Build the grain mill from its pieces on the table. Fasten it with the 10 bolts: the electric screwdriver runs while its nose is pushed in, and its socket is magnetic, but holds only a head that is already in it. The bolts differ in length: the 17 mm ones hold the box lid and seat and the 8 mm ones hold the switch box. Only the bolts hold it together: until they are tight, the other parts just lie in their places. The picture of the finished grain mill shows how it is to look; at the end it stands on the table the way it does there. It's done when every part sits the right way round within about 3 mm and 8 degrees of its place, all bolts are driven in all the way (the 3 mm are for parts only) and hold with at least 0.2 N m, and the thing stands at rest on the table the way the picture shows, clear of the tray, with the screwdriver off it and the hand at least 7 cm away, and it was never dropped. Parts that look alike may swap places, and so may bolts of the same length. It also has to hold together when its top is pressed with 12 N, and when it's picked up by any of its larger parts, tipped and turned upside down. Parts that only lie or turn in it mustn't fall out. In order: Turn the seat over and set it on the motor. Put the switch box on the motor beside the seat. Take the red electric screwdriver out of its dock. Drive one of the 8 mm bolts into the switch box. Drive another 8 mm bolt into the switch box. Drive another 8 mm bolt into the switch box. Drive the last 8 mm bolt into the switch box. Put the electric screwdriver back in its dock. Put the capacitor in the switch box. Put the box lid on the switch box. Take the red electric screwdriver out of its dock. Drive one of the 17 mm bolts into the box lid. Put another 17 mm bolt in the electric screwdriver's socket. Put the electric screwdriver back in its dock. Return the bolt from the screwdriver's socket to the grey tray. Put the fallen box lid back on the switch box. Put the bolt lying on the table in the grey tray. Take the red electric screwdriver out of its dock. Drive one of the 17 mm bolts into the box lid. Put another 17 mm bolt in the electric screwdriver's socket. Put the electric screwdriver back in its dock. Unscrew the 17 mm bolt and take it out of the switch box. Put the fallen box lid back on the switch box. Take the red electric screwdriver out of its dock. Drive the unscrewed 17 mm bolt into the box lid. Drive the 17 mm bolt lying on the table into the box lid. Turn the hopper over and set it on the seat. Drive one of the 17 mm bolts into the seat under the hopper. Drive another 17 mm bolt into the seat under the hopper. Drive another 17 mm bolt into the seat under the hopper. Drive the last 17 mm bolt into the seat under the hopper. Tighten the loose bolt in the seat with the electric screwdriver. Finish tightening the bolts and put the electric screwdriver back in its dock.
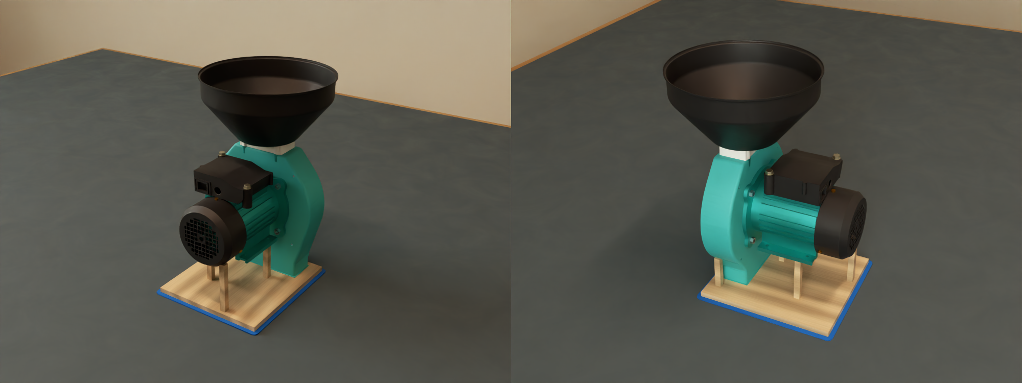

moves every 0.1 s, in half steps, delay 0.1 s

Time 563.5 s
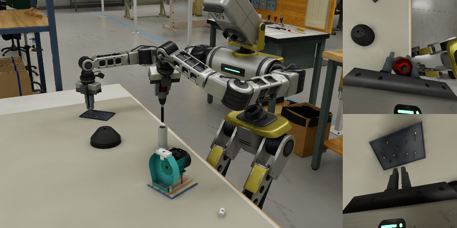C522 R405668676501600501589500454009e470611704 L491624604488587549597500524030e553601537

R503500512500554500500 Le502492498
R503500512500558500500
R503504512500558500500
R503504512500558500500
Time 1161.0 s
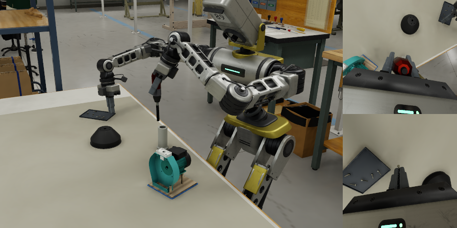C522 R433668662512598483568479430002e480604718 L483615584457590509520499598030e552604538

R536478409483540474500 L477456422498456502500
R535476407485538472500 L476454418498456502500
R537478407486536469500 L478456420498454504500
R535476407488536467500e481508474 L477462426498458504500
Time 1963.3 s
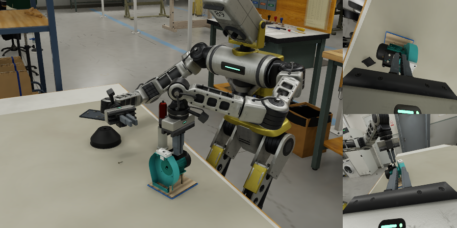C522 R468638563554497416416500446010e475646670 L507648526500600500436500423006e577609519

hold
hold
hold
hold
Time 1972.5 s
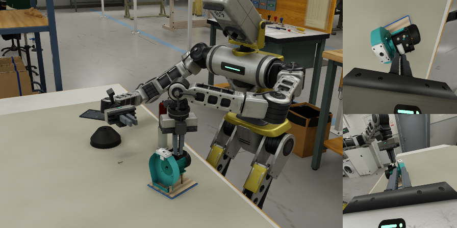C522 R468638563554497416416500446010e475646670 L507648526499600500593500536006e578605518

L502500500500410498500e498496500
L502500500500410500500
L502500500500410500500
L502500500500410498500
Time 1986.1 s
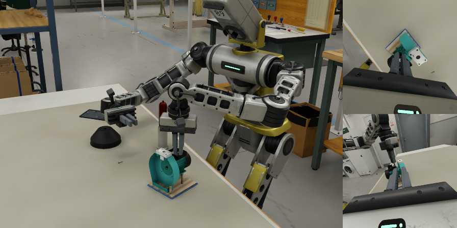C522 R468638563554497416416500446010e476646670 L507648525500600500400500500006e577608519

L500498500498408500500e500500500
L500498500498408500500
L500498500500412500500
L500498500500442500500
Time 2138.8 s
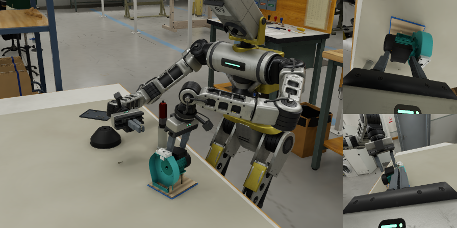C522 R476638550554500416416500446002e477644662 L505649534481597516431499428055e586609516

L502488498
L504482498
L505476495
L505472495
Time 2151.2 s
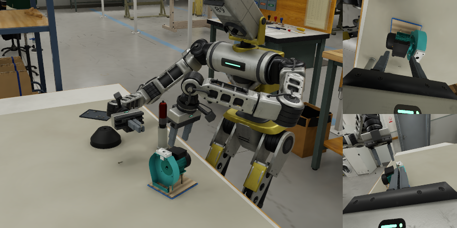C522 R476638550554500416416500446002e477644662 L507641533481597516429498430055e586605515

L498492514495532509500
L496490521491544513500
L497490523490552515500
L497490525490558515500
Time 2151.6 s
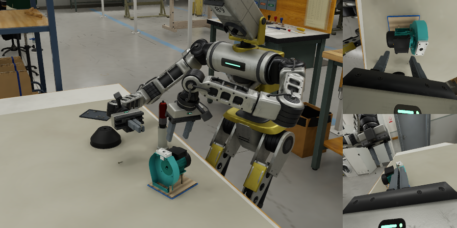C522 R476638550554500416416500446002e477644662 L506639537478596517411487456055e586605515

L495490525488558516500
L495490527488558516500e498494500
L495490529488558516500
L495492529486558518500
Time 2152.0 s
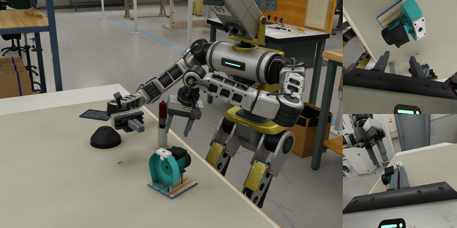C522 R476638550554500416416500446002e477644662 L505637543474595519404474501055e586605515

L495492529486558518500
L496492531486558518500
L496492533484558518500
L496492533484556518500
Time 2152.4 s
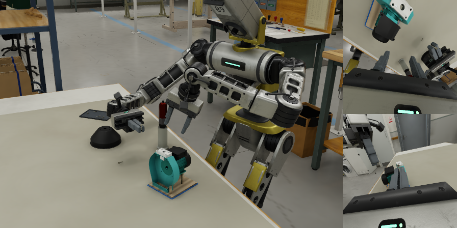C522 R476638550554500416416500446002e477644662 L504635550470593521419464546055e585606516

L496492533484556518500
L494494535482556518500
L492494537482556518500
L495496539482556520500e490496503
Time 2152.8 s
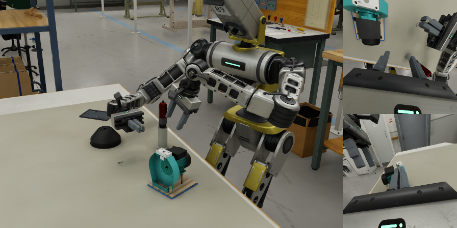C522 R476638550554500416416500446002e477644662 L503634557467592522447463576055e584606516

L495496541480556520500
L493494545480556518500
L492494549480554518500
L492496553480554520505
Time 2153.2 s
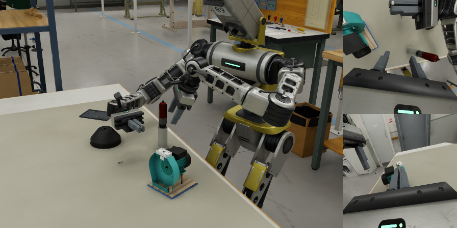C522 R476638550554500416416500446002e477644662 L501632568462590524496473596055e579606518

L491496557478552521500
L492498565480550518500
L491502574482546516500
L491506576484538514500
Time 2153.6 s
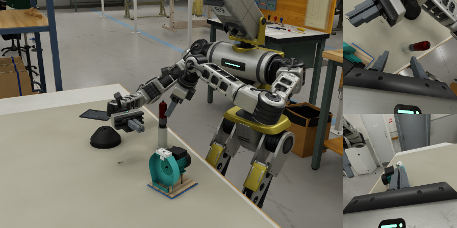C522 R476638550554500416416500446002e477644662 L499632583459588525536490593060e572605522

L491508574487528512500
L491510563491520509500
L495508545495512505500
L497506525498504502500
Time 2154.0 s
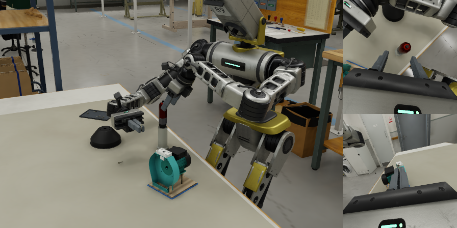C522 R476638550554500416416500446002e477644662 L497634596457587525552500586060e564605527

L499504510
hold
hold
hold
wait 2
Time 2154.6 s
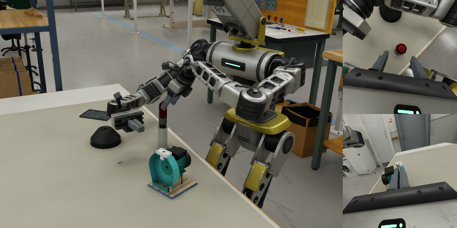C522 R476638550554500416416500446002e477644662 L497634598457587526551500586060e563606528

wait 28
L498502500
L496506502
L493516505500502498500e495498505
L487526508498502498500
L481532510
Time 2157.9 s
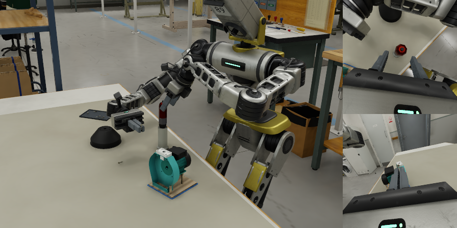C522 R476638550554500416416500446002e477644662 L496637598458587526552500585060e562606529

L479540511
L481542510500500498500
L483540512
L483532510
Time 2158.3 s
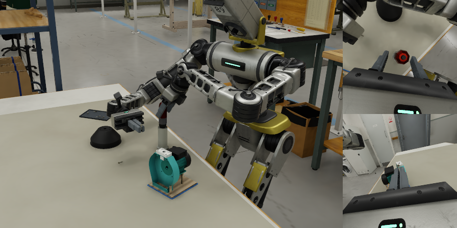C522 R476638550554500416416500446002e477644662 L492646601459588525552500585060e559610532

L487524508
L493516505
L496510502
L498506500
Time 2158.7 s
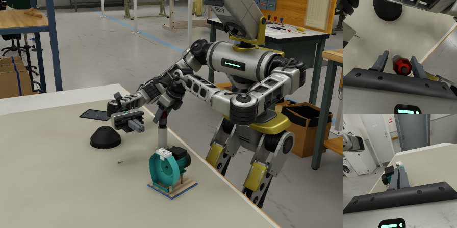C522 R476638550554500416416500446002e477644662 L489650602459588525552500585060e558612534

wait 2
L500500500500500500460
L500500500500500500460
L500500500500500500460
hold
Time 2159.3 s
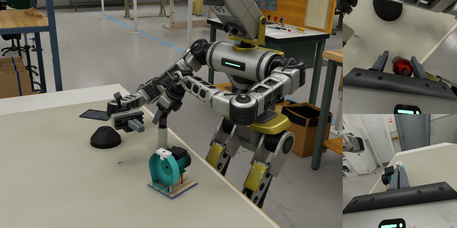C522 R476638550554500416416500446002e477644662 L489651602459588525552500585060e558613534

hold
L500500500500500500467
L500500500
L500498500
L500492500
L500482500
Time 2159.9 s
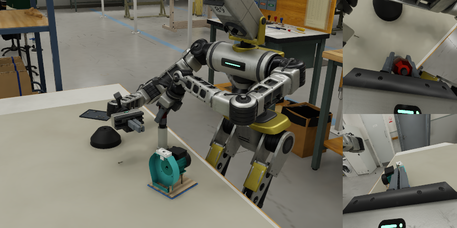C522 R476638550554500416416500446002e477644662 L489651602459588525552500585030e558613534

L500470500
L500454500
L500442500
L502434502
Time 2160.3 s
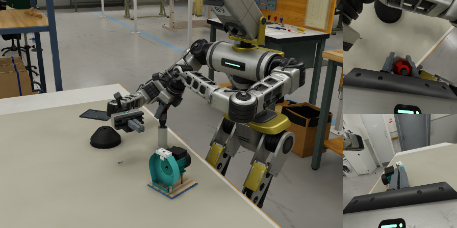C522 R476638550554500416416500446002e477644662 L489643602459588525552500585030e557608534

L502428500
L500434500
L498444500
L498460500
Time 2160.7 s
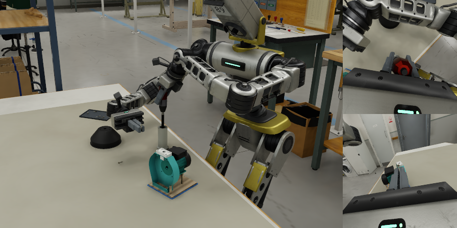C522 R476638550554500416416500446002e477644662 L489629602459588525552500585030e555600535

L500474500
L500486500
hold
hold
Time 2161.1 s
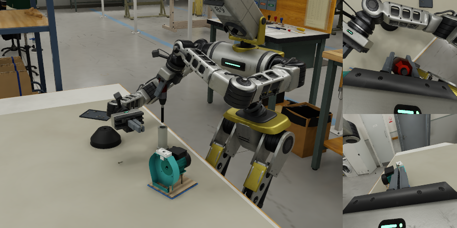C522 R476638550554500416416500446002e477644662 L489624602459588525552500585030e555598535

hold
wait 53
L500488496500498500500
L497476488498494500500
L493460479498488498500
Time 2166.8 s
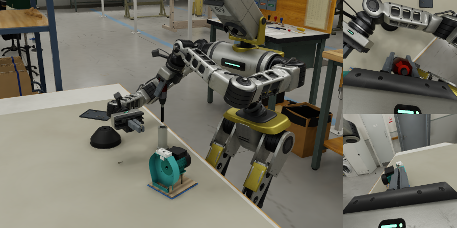C522 R476638550554500416416500446002e477644662 L489622602459588524551501586030e555597535

L493446471500484496500e504460500
R500498502 L489434459500478496500
L484428450500472496500
L479430444500470496500
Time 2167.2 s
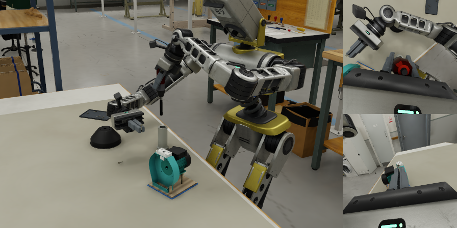C522 R476638550554500416416500446002e476645662 L486610594458589517538500592030e555587536

L479436438498466498500
L478442430498462498500
L475448424498458498500
L475458420498456500500
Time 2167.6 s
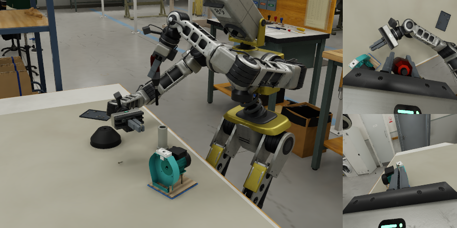C522 R476638550554500416416500446002e476645662 L481596579457590505511500599030e556578538

L474466418498454502500e506468503
L474482414498452504500
L476500416498452504500
L477520428498460504500
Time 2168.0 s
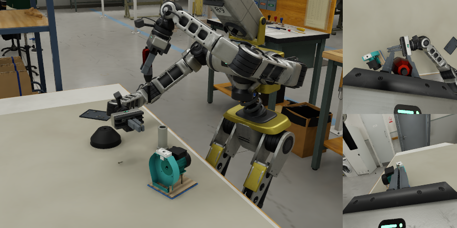C522 R476637550554500416416500446002e477644662 L476591563457590490480501598030e557574538

L481532444499468506500
L489536461498478504500
L493534477498488502500
L497524492
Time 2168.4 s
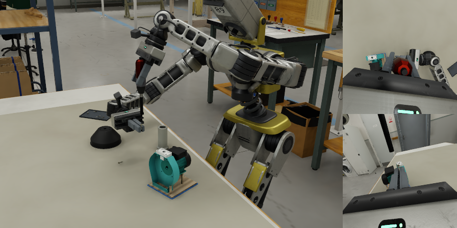C522 R476638550554500416416500446002e477644662 L472598549458588478455500589030e557578536

L500512500
L502504502
hold
hold
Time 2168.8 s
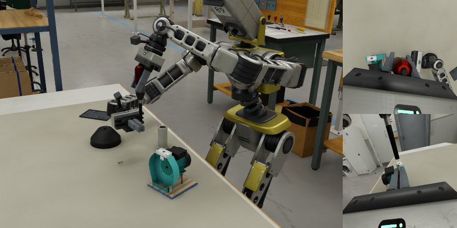C522 R476638550554500416416500446002e477644662 L472601549458588477454501589030e557579536

hold
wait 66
L500504500
L500512502
L500516502
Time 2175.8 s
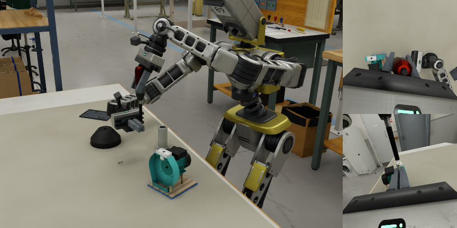C522 R476638550554500416416500446002e477644662 L472603549458588478454501589030e557580535

L500516502
L502514500
L502512500
R500498500498498498500 L500514502e504502498
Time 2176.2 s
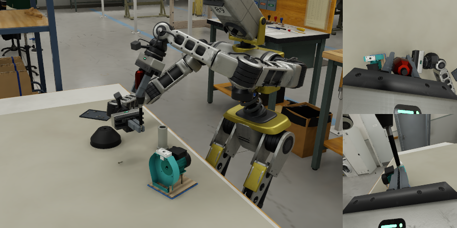C522 R476638550554501416416500446002e477644662 L472606549457588478454500589030e558582535

R500496500494498497500 L500516502
R502494498494500497500 L500512500
L500510500
R500492500
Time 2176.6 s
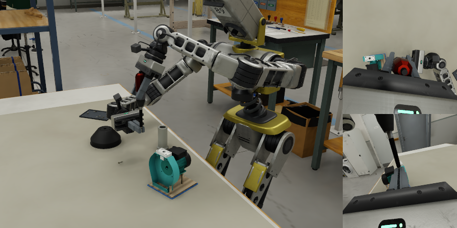C522 R476639550554498416416500446002e477645661 L472607549457588478454501589030e558582534

L500506500
L500500500
L500494500
R502498500
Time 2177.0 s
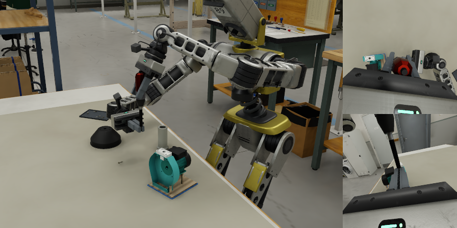C522 R476638550554497416416500446002e477645661 L472607549458588477454501589030e558582535

L498498500
hold
hold
hold
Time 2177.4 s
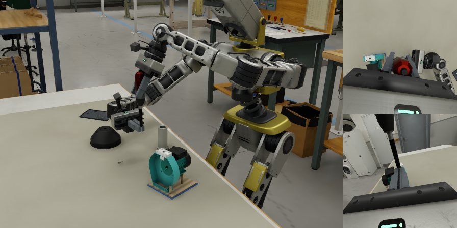C522 R476637550554497416416500446002e477645661 L472606549458588477454501589030e558581535

hold
hold
hold
hold
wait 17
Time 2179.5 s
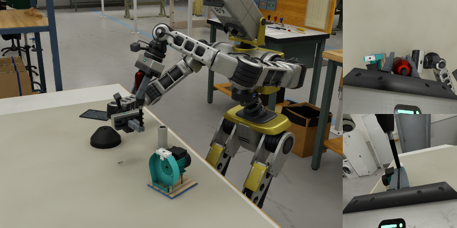C522 R476638550554497416416500446002e477645661 L472607549458588478454501589030e557582535

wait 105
R500500500500500500515
R500500500500500500507
hold
hold
